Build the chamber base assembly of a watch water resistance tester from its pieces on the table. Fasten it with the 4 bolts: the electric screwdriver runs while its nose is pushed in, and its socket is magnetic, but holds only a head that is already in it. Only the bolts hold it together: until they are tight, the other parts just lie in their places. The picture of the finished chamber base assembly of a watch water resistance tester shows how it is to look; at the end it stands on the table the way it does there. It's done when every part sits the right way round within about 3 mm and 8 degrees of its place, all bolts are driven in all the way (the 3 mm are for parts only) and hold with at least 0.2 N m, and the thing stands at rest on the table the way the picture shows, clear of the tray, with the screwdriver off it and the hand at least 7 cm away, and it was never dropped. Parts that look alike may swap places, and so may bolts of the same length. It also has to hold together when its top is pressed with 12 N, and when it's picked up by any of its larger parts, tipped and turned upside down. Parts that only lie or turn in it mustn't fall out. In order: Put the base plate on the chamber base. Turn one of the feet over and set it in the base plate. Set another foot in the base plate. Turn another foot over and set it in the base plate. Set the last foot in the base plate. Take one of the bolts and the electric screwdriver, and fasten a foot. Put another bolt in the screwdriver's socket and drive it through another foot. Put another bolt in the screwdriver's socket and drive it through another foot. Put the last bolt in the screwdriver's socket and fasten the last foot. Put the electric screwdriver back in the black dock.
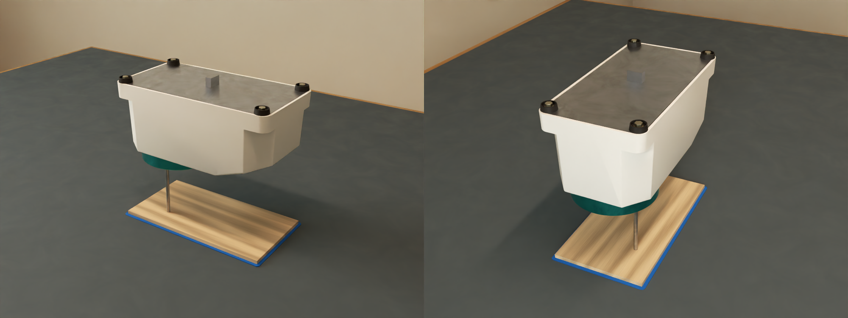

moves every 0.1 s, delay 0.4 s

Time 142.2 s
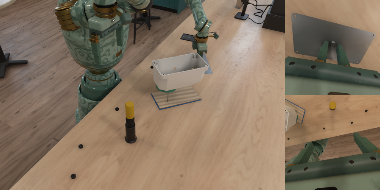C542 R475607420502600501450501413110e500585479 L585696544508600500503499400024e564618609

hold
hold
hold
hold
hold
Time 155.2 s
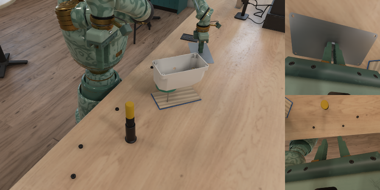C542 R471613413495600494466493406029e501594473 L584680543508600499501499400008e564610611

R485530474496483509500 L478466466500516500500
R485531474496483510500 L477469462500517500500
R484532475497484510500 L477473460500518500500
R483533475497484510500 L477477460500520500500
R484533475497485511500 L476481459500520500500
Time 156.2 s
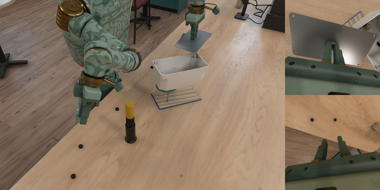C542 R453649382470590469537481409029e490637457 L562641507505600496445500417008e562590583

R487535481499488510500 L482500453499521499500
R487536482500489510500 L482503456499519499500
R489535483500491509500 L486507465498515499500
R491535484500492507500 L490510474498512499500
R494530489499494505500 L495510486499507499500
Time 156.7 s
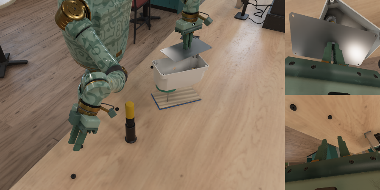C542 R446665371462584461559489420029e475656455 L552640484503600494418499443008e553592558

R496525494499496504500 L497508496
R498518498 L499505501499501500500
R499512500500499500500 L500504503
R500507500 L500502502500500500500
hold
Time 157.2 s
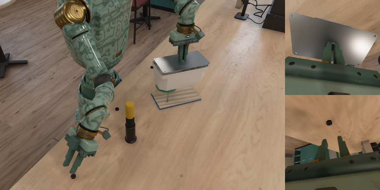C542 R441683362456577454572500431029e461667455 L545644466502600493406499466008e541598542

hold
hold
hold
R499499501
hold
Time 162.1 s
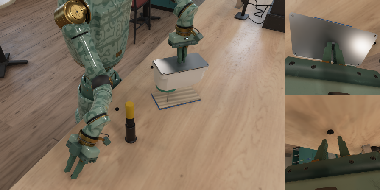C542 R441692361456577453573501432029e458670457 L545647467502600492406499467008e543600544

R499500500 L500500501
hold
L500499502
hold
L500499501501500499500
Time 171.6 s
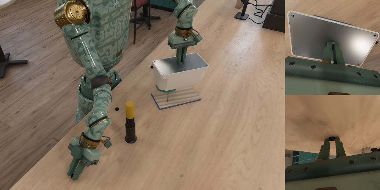C542 R441696362456577453574501432016e457671458 L544649469502600492406499467008e545601545

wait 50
L499500500500500500517
hold
hold
hold
R499496501
R500487501
R501474501499500500500
R501460502498501501500 L500499501
R501451504495503501500
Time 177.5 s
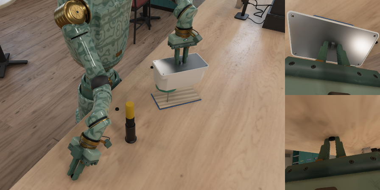C542 R441696362456577453574501432016e457671458 L544649469501600492406499467025e545601545

R502447507492505501500
R503446511488506502500
R505447516483508503500
R507449520478510503500
R509451522473511503500
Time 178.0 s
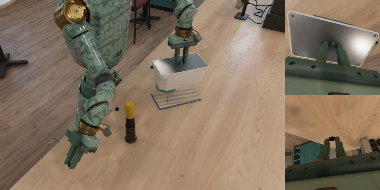C542 R442677363454574450572498431016e462668457 L544649469502600492406499467025e545601545

R510455525470510502500
R512461528469509501500
R512467530468507500500
R513472529467505500500e473520518
R513475528467503500500
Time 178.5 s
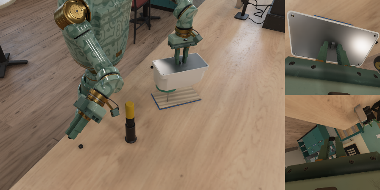C542 R446650373443549434561472426016e468668464 L544649469501600492406499467025e545601545

R513478528467502500500
R513480529467499499500
R513482530467497499500 L500498500
R513484531467495500500 L500494500
R513487531468493500500 L500488501
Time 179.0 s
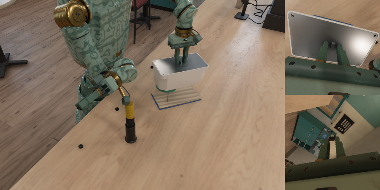C542 R453635389436506424554432450016e457678475 L544649469501600492406499467025e545601545

R514489532468491500500 L498482501
R516490531469490501500 L496477500499500502500
R517490530469488502500 L490478499497501507504
R516491530470486503500 L482485497496503512500
R515492531471485503500 L475490496494503516500
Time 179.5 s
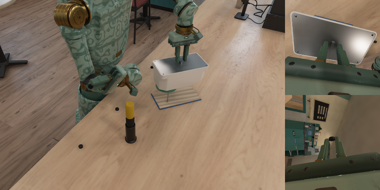C542 R459627404441466427554416496016e440684478 L545647469502600492406499467025e545600545

R516493531472483504500 L471492496493503519500
R518495533472482506500 L471492497492504521500
R518497534474481507500 L470490498492504521500
R519498534475480508500 L470486499492504521500
R519498534476479510500 L470481501492503520500
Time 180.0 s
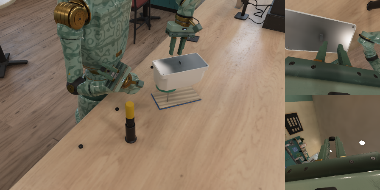C542 R468622422460425447548434557016e425683472 L536637468482597485407478471029e545597547

R518498534477478512500 L470477502492503520500
R518499535479477513500 L468472503492503520500
R518500536480477514500e487481474 L468471503492503519500
R519500537481477515500 L470473503492503518500
R521501536483478517500 L474478501494502514500
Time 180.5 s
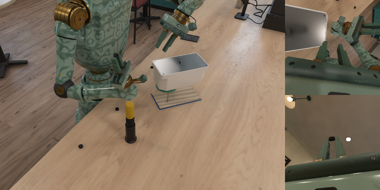C542 R477621438484405474529470591016e415678460 L521631467449582475419444482029e549606550

R521501534485481517500 L477487499496502510500
R518499527488485514500 L481495498498501506500
R514495517493491509500 L486501497
R510494509497496504500 L490503498
hold
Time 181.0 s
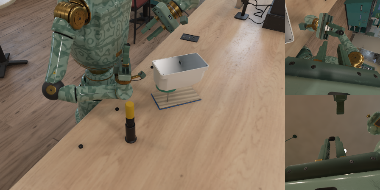C542 R488620458516402511486509599016e409668446 L504617467424556468442419496029e550613552

R501499501
R500500501500500501500
L500500500
hold
hold
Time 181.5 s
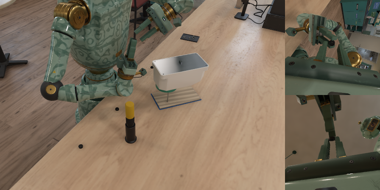C542 R494619465524405522474515595016e410663440 L498617466422553467445417497029e549616551

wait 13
L498501500499500500500
L495503499
L494504499
L495504498
L496503498
L496502499
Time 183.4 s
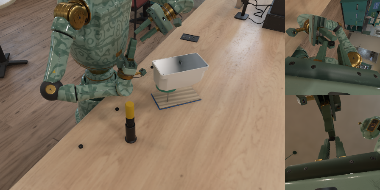C542 R494619465525406522474515595016e410663440 L498618466422553467445417498029e549616551

L497502500
hold
hold
L499499501500500500472
hold
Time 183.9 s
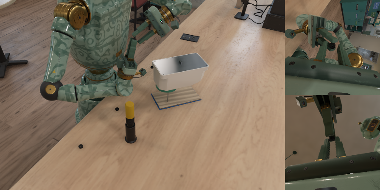C542 R494619465525406522474515595016e410663440 L496620465422553467445417498029e548617550

hold
hold
hold
hold
hold
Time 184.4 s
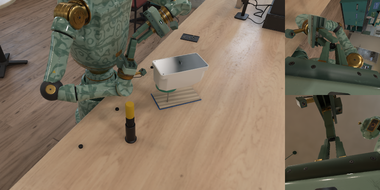C542 R494619465525406522474515595016e410663440 L495620465422553467445417498016e548618550

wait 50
R500499500500500500515
R500499500500500500512
hold
hold
R497502500 L501499501
R492507498499500500500 L505496502
R487513499496500498500 L509496504
R485518505488499495500 L511501505502499497500
R486520512481498492500 L512510506504499493500
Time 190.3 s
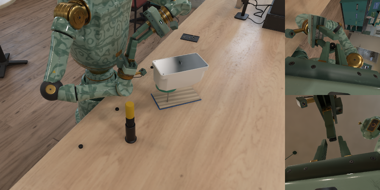C542 R494619465525406522474515595031e410663440 L495620465422553467445417498016e548618550

R489518518476498490500 L513520505506499488500
R491517522474497489500 L513526505509499484500
R493518523473497489500 L514526506510498482500
R493521523473496489500 L514525507510498481500
R493524521473496490500 L513523506510497480500
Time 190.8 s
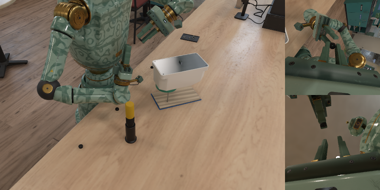C542 R487627467517411541474536590028e408661439 L501622468426559468439421494016e550616552

R493527519473496490500 L512520504510497480500
R491528517473496490500 L512517504510497480500e491481489
R491530514473495490500 L513514504510497480500
R491532511473495491500 L512511504509497480500
R492534507473496491500 L511509504509497480500
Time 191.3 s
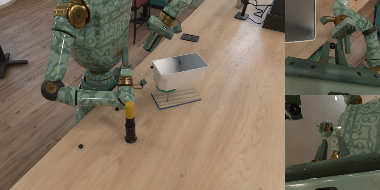C542 R483639479498439579481578559028e413658435 L508636470452585479417448478016e550607551

R493535504473496491500 L510507502508497481500
R495535500473495492500 L508507501507498483500
R495535496473495492500 L504509501504499490500
R495533491473496492500 L502510501
R496531487472496492500 L500509502
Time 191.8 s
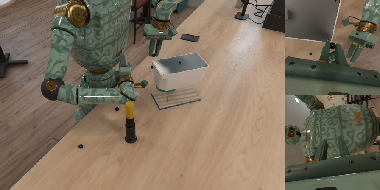C542 R479654485485481597492598518028e417653429 L515642472484598493407482468016e544596545

R497529484473496492500 L499507501500500500500
R498527481473497492500 L499505501
R498525479473497492500 L499504501
R499522475473497492500
R499518472473498493500
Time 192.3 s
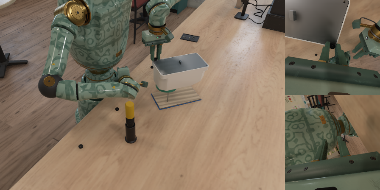C542 R476674481478538590510593464028e418645424 L517647473499600500406499465016e540594541

R499514470473499493500
R499510469473499492500
R499506468473499492500
R498504469473499492500
R497502471474500492500
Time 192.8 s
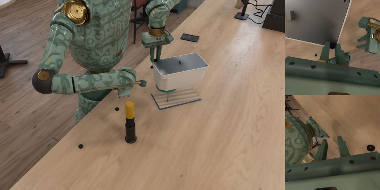C542 R476686469482576563523566428028e416637421 L517649473500600500406500465016e540595541

R496501476477501492500
R496504484484501495500
R496507492490500497500
R498505497
R499501499
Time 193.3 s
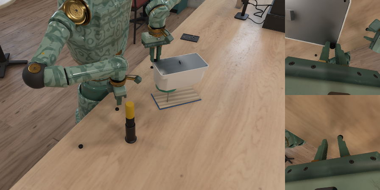C542 R475689451496599514530515406028e410630419 L517649473500600500406499465016e540595541

hold
hold
hold
hold
hold
hold
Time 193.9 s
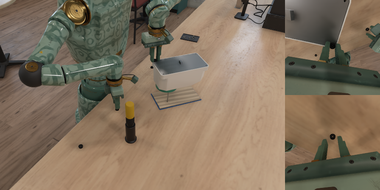C542 R474691447500600502530501405028e408628419 L517649473500600500406499465016e540595541

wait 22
R500501501
R500506500 L500500500
R500510500
R500510500 L499500500
R500509500
R500507500 L499500501
R500504500
hold
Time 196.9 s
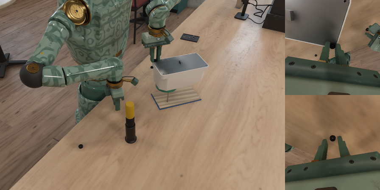C542 R474694447500600502530502405028e408629420 L517649473500600500406499465016e540595541

R500500501
R500500501500500500472 L500500500500500500515
L500500500500500500512
hold
hold
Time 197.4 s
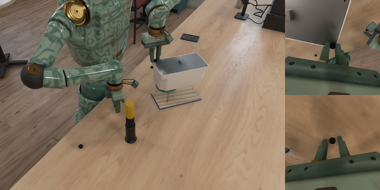C542 R474697447500600502530502405028e408631420 L517649473500600500406500466016e540595541

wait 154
R500498500 L500498501
R500491500 L500494501
R502483501500499500500 L499489501
R509475501500495500500 L501488502500499500500
R516468501500491500500 L504489506
R523463503500487500500 L509491516500497500500
